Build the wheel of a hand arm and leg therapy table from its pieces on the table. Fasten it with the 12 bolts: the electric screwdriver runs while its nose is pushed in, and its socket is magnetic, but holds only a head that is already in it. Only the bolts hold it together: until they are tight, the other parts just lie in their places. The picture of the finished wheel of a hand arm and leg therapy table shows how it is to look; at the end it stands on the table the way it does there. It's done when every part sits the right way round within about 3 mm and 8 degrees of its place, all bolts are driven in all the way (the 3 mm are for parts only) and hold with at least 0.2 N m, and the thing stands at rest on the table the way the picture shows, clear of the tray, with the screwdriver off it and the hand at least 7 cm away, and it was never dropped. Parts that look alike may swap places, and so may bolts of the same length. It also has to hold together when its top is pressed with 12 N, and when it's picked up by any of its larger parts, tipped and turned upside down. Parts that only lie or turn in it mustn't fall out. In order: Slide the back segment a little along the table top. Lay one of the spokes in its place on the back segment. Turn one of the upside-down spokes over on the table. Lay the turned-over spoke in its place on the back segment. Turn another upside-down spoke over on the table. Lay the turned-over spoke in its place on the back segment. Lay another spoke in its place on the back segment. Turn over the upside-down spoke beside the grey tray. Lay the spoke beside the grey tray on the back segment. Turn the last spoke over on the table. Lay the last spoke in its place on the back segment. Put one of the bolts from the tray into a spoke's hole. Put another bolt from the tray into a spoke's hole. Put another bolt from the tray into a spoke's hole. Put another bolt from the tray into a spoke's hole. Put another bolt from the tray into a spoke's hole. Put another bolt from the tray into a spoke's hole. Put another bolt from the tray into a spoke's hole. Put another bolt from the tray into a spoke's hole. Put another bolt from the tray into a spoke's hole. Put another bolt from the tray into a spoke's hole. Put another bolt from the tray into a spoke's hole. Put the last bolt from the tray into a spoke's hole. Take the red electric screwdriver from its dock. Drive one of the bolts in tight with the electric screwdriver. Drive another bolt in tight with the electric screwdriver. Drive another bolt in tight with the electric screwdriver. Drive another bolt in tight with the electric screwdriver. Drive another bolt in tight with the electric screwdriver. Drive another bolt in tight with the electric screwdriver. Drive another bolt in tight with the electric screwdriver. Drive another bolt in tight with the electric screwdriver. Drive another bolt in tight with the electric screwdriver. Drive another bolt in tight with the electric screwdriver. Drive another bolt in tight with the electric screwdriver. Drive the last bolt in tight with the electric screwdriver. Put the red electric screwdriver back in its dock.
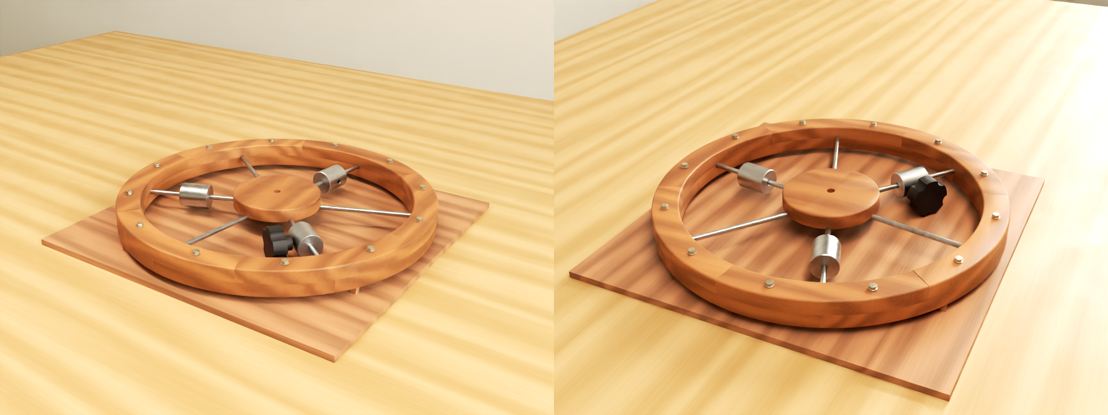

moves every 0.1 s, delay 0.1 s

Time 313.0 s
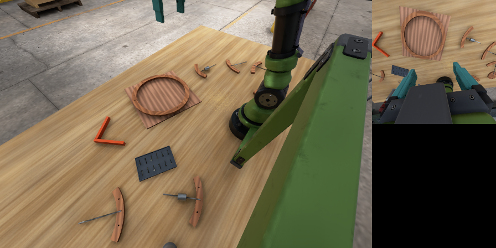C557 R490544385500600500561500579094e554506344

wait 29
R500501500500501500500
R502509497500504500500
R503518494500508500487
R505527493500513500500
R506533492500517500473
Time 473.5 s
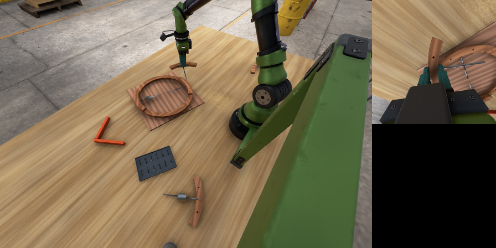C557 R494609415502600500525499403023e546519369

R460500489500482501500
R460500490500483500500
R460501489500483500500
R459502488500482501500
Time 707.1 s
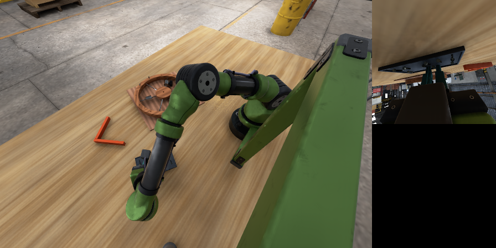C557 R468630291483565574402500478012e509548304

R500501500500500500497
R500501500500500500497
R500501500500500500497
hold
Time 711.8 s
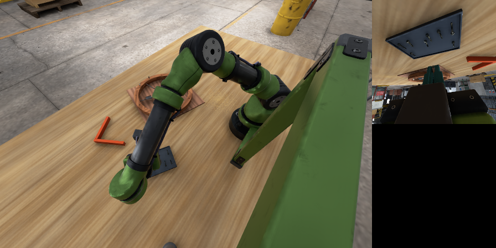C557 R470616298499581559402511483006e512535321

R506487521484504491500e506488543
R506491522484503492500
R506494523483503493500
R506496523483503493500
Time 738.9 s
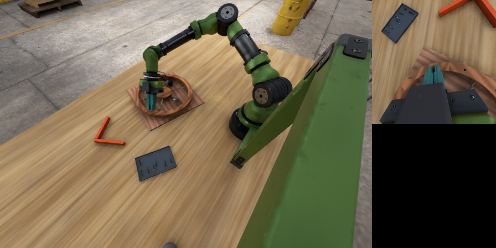C557 R462623347489582444406511533006e540550393

hold
hold
hold
hold
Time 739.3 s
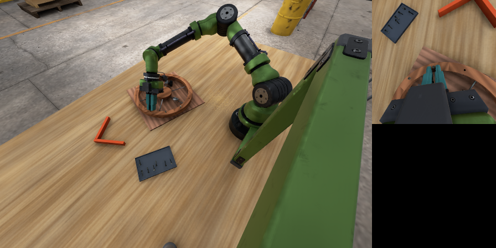C557 R462623347490582444406511533013e540550393

hold
hold
hold
hold
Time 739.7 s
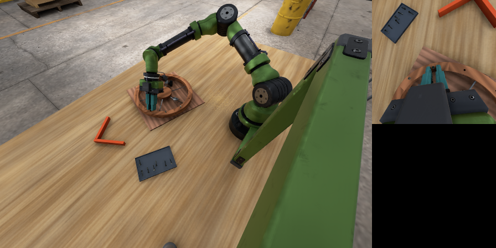C557 R462623347489582444406511533013e540550393

hold
hold
hold
hold
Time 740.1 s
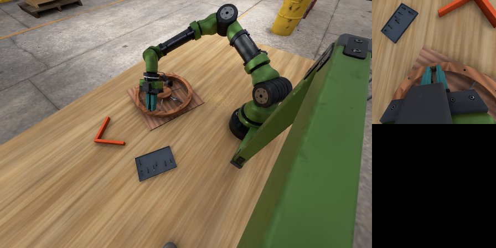C557 R462623347489582444406511533013e540550393

hold
hold
hold
hold
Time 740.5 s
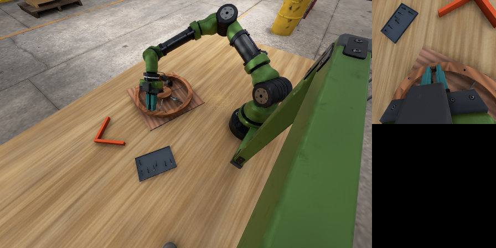C557 R462623347489582444406511533013e540550393

hold
hold
hold
hold
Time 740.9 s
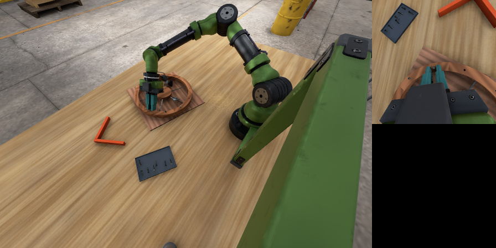C557 R462623347489582444406511533013e540550393

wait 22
R501497499
R502489497501500500500
R503482493504498500505
R506480484510496500500
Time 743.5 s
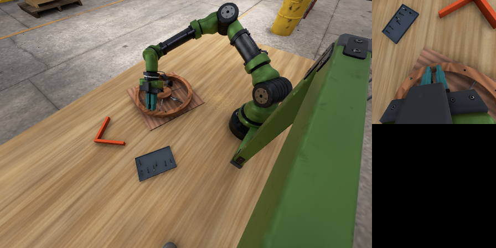C557 R462620346489583445406510533013e541547392

R508481476515495500500
R510485473517494500500
R510490472518493500503
R510494473518493500500
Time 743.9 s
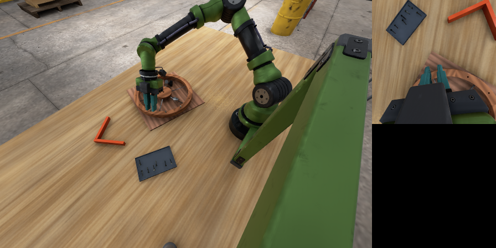C557 R466612336493593464404503527021e539531379

R510496474518494500500
R509498476518494499500
R509499476518494499503
R508499476518494500500
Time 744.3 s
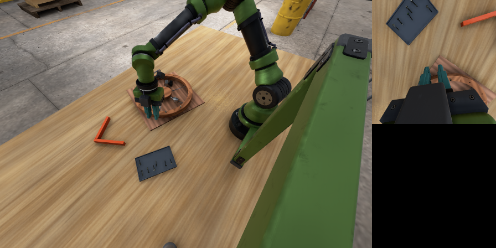C557 R471611323496600493401497516024e534522363

R508499476518493500500
R508500477517493500500
R508500477517494500500e487499468
R509499477518494500500
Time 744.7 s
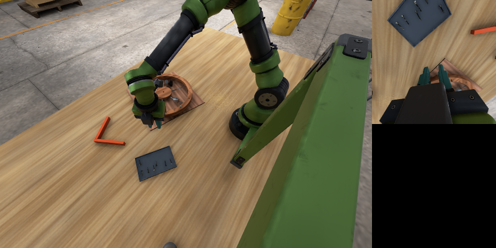C557 R474611313495598520400494505024e529519347

R509498477518494500500
R508499476518494500500
R508502476518494500500
R509505476518493500500
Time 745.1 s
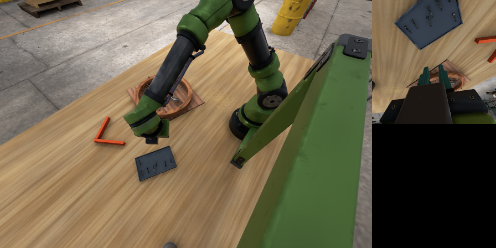C557 R477610304493590542400494496024e524521331

R508507475518493500500
R508510474518494499500
R508514474517494499500
R507520476516494500500e488529459
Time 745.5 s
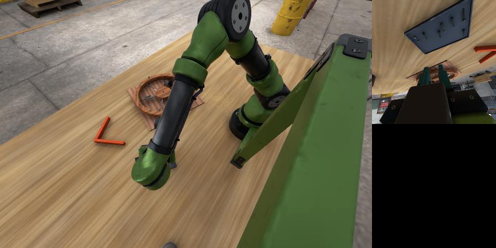C557 R481615292488574566401498484024e519529311

R505523480513495501500e486533469
R503522488507497500500e487527485
R502516494e489518497
R501508499
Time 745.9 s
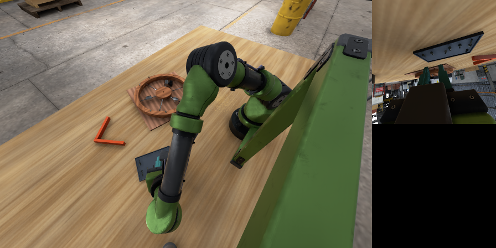C557 R483623286484565574402500479024e513541303

R500503500
hold
hold
hold
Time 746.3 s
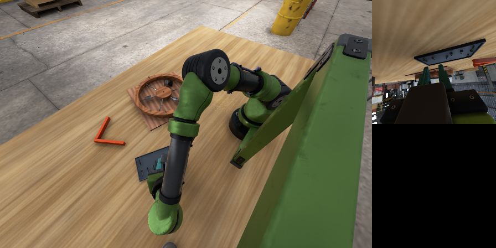C557 R483624286484565574402500479024e513541303

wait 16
R500501500500500500495
R499503499500498500500
R498506499500497500495e495506502
R499507499
R500507500e494508503
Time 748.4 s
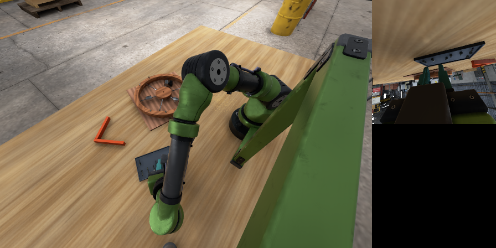C557 R483626286482565573403500476022e512543304

R501506500500500500495
R501506500
R500506500500500500495
R500505500
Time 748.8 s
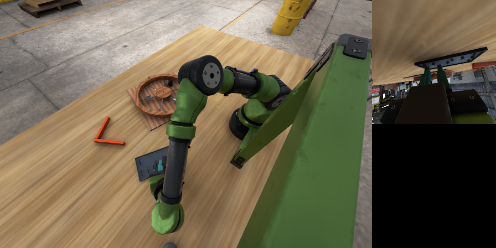C557 R483629286482565573403500476014e510546304

R500504500
hold
R500501500
R500501500500500500495
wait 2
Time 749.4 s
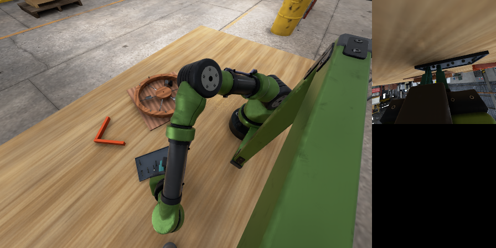C557 R483630286482565574403500476013e510546304

hold
R500501500500500500497
hold
hold
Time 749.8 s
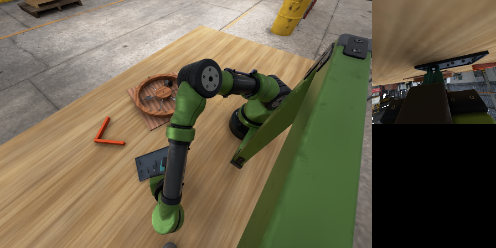C557 R483630286482565574403500476006e510546303

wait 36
R500497501
R499489503
R498479508497502500500
R498471516492505499500
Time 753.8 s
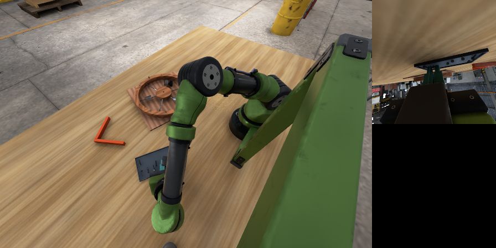C557 R483627287482566573403500476006e511542306

R497467525489508499500e506471544
R496465531488509500500
R496466536488509500500
R495468538488509500500
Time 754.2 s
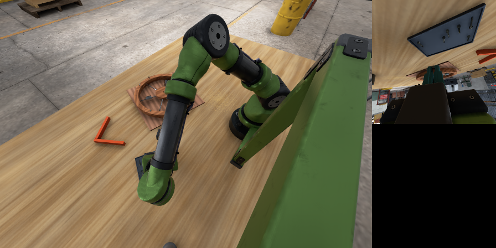C557 R481612298490577563401497488006e516529327

R494471539488510500500
R493472539488510501500e525482541
R492472539488510501500
R491474538487511501500
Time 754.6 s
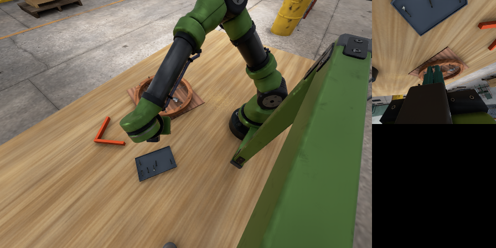C557 R478598317498589546400496505006e527520345

R491476535487512502500
R492479529487512503500
R493484523486512503500e517499525
R493489518486511503500
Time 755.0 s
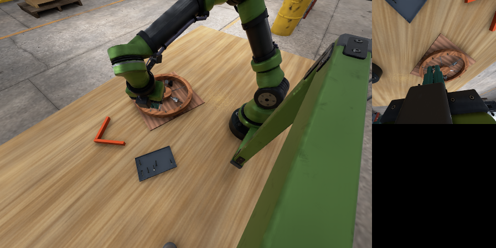C557 R475590329501596529402495521006e537517356

R493494515487511504500
R492497513487512505500
R490501512486512505500
R489504513486511505500
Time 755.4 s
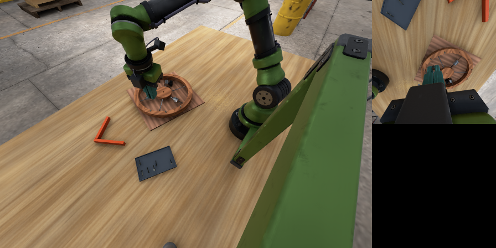C557 R471587335498600509408495539006e541519366

R487508516486511505500
R485511518486511506500e505518529
R483515521487511507500
R480519524487511507500
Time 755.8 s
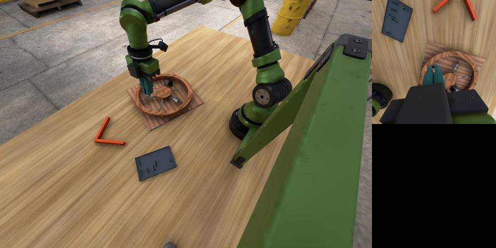C557 R464592344488598486418498557006e544526377

R478521524487511507500
R478521521486510508500
R480521517486510508500
R480522513487510509500e504533524
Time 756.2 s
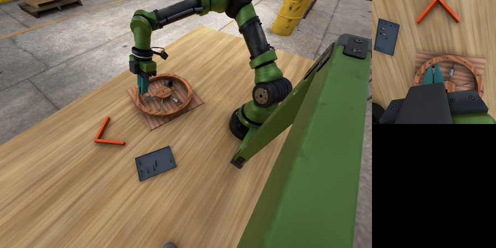C557 R455601353474592469427503569006e545538388

R481525510488509509500
R484531508490507507500
R488531506493504505500
R493525503496502503500
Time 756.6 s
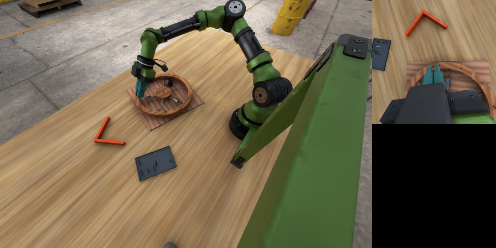C557 R448612356462584460434506575006e545552396

R498516501
R500508500
hold
hold
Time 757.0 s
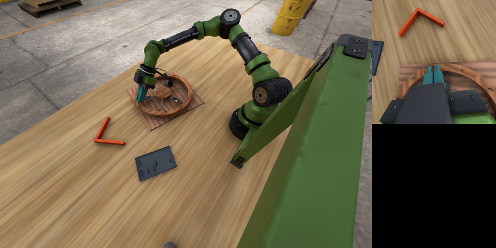C557 R447618356460582458435507576006e544555397

hold
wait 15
R500502500
R500508500
R500512500e497500499
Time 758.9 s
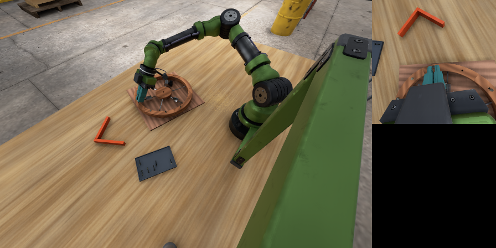C557 R447619357460582459435507576006e544555397

R500508500
hold
hold
hold
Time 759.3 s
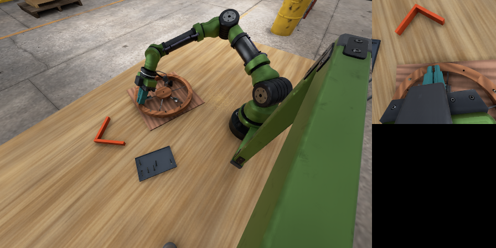C557 R447621356460582459435507576006e543555397

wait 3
R500501501
R500503501
R500503500
R500502500
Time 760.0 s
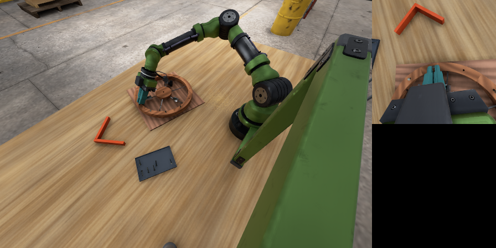C557 R447622357460582459435507576006e543555397

R500502500
R500502500500500500507
hold
hold
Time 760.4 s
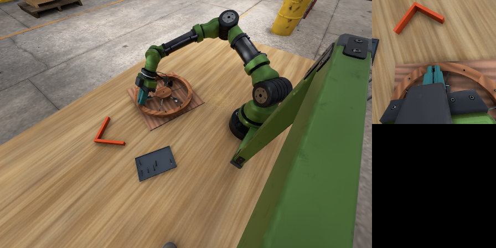C557 R447623357460582459435507576007e543556397

hold
hold
hold
hold
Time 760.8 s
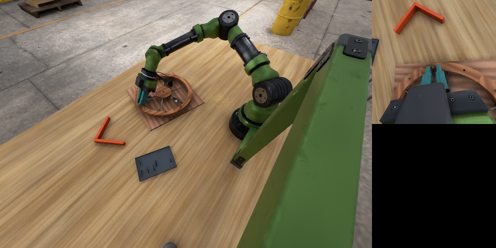C557 R447623357460582459435507576013e543556397

hold
hold
hold
hold
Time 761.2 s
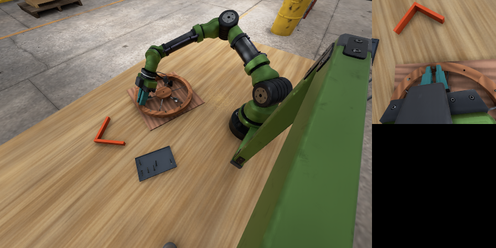C557 R447623357460582459435507576013e543556397

hold
hold
hold
hold
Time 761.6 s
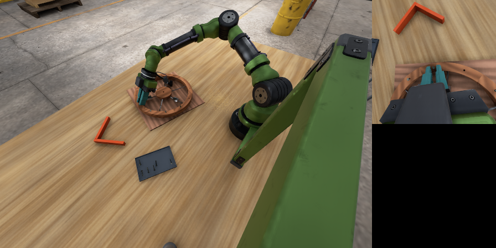C557 R447623357460582459435507576013e543556397

hold
hold
hold
hold
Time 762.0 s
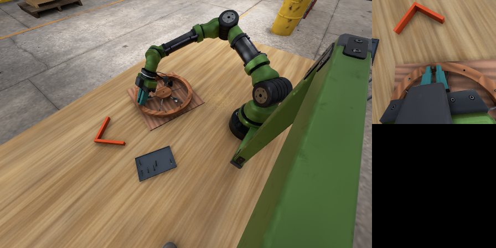C557 R447623357460582459435507576013e543556397

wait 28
R501493498501500500500
R503484495503499499505
R508479487507495498500
R514480478512491497500
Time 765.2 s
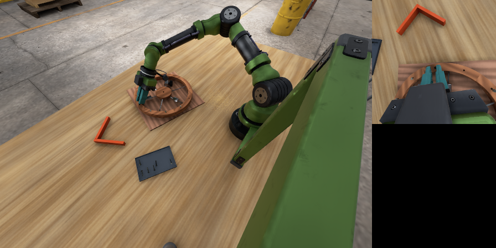C557 R449617354463585462433504574017e543549394

R517484475515490497500
R517489474515490496500
R517492474515490496500
R517494475515490496504e492476475
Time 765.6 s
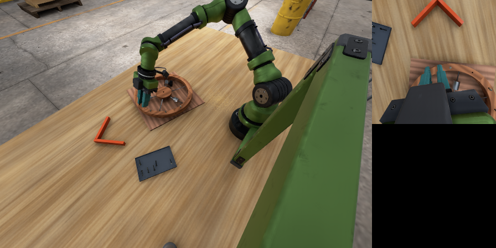C557 R456612343472593477422492562018e541535384

R516496476515490496500
R515498476515489496500
R514499477515489496500
R513499477515490496500
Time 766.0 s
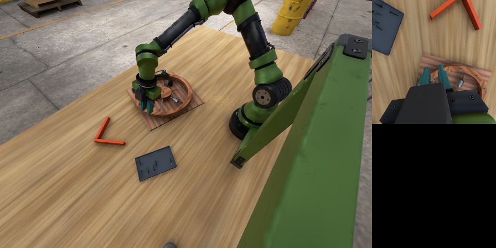C557 R463611333480598495413484546022e537526372

R513500478516490496500
R513500479516490497505
R513500479515490497500
R513500478515490496500e488496472
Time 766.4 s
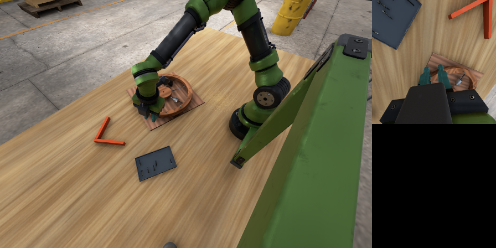C557 R469610322484597518406480526022e532521358

R514499477515490496500
R514499477515490496505
R513499478515490496497
R513499478515490496500
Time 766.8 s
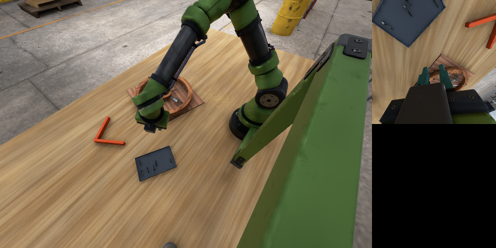C557 R475610312485591538402482506027e527520345

R513501477515489496500
R513504477515490496500
R513506476516490497500
R514507475516490497500
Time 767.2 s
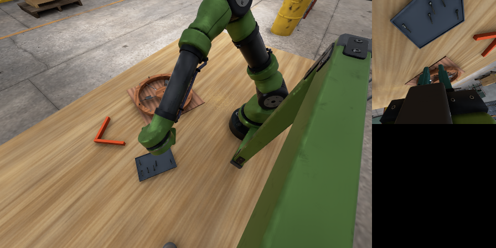C557 R480611303483583554401487489024e522522330

R515509475515490496500
R514512475515490496500e489518462
R513518476514490497500
R512524478512492497500
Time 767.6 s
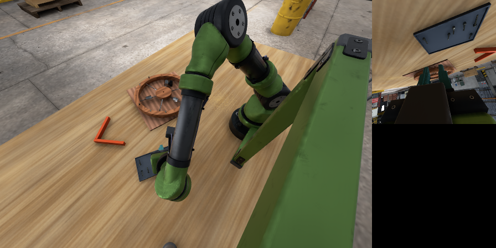C557 R486617292478570568404496473024e518530312

R508523485507495498500e490523476
R503518493e488520493
R500510498
R500504499500500500500
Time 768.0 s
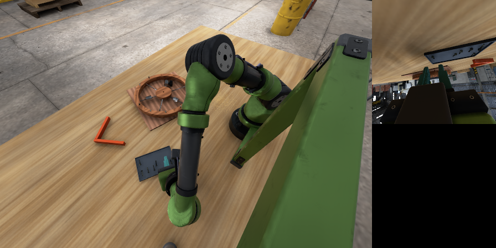C557 R488625288476566572405500468024e514538306

hold
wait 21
R500500500500500500495
R499502500
R498505500500500500495
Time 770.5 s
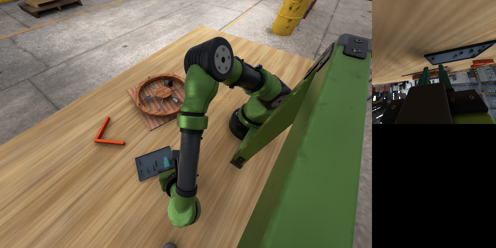C557 R488625288476565572405500468024e514538306

R499506500
R500506499500500500504
R500506499500500500504
R500505500
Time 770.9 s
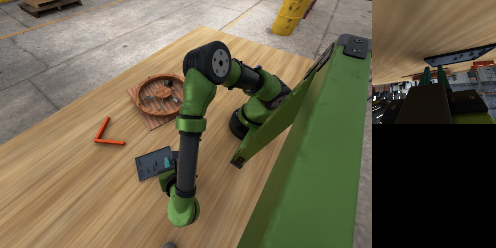C557 R488628288476565572405500468013e513540305

R500504500500500500496
R500503500
R500502500500505500500
R499501500499510500500
